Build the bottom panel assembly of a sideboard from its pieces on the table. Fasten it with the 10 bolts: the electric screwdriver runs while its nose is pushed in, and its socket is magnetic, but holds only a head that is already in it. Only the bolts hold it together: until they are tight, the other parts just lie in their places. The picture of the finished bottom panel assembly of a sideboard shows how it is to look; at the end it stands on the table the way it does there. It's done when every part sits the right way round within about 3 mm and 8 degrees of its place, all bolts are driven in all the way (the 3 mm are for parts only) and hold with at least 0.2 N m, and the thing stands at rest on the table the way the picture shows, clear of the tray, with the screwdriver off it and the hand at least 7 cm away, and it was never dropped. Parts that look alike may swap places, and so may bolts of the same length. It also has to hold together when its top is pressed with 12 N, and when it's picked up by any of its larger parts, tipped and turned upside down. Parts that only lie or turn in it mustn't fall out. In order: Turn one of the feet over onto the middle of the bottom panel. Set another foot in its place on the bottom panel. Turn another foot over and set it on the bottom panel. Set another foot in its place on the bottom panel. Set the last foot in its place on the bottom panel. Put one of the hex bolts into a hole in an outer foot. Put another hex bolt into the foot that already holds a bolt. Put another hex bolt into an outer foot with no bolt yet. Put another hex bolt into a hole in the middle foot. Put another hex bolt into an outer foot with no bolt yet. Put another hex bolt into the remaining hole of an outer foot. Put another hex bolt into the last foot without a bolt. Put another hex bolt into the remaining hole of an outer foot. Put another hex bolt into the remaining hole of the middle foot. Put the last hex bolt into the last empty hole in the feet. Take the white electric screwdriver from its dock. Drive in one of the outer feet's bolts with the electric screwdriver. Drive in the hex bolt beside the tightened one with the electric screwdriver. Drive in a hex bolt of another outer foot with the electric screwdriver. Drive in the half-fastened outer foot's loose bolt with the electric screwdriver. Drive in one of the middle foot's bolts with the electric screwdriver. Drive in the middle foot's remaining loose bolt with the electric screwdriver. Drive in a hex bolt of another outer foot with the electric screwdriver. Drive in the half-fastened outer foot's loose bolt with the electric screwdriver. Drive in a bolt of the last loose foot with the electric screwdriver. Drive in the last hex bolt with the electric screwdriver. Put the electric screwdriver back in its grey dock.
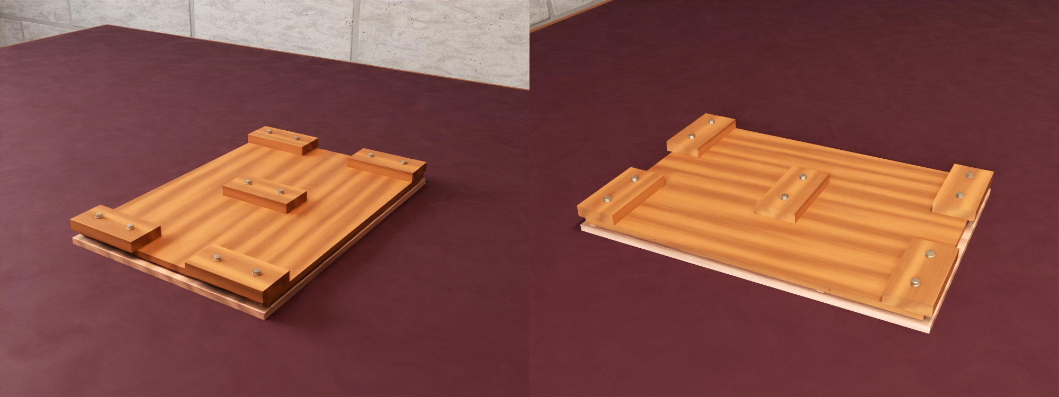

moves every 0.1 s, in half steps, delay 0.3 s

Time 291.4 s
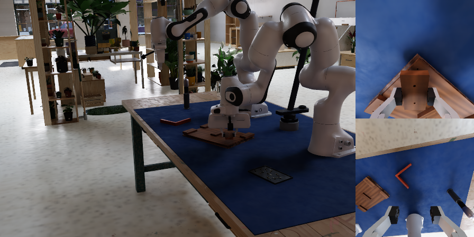C515 R474576804500600500484500599050e589493822 L560644683499600501400499501036e618514621

L496498505501440498500
L496496507500440500500e499494516
L496496507500438500500
L494496505501438498500
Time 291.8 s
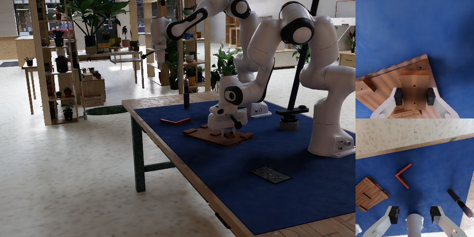C515 R474576804500600500484500599050e589493822 L559643684499600501410500456036e618512626

L494496505501440498500
L494498505500440500500
L496498507500438500500
L496496505500438500500
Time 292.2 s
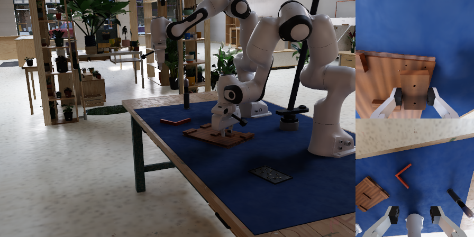C515 R474576804500600500484500599050e589493822 L558643685499600501440500420036e618510630

L496496505500438500500
L496496505500440500500
L494496506500440500500e500496515
L494498505500438500500
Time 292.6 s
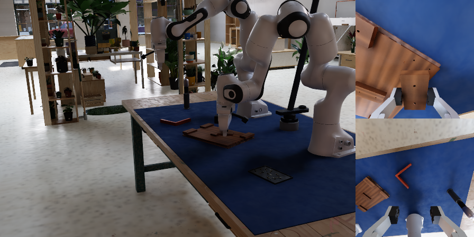C515 R474576804500600500484500599050e589493822 L557642686500600501482500402036e618508635

L496498505501440498500
L496496507500442500500
L494496505500448500500
L497498503500458500500
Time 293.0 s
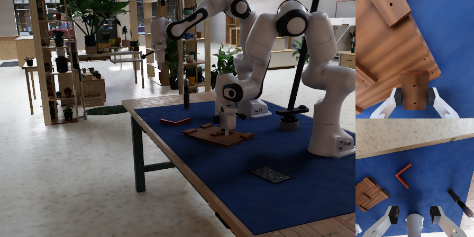C515 R474576804500600500484500599050e589493822 L556641687500600500528500404036e618507639

L497498503500470500500
L499498504500480500500
L497500501500490500500
L500500500
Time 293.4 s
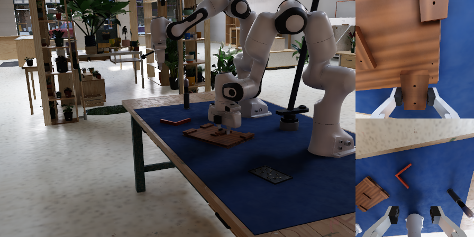C515 R474576804500600500484500599050e589493822 L555641688500600500562500422036e619506643

L500500500500500500500
hold
hold
L500500500500498500500
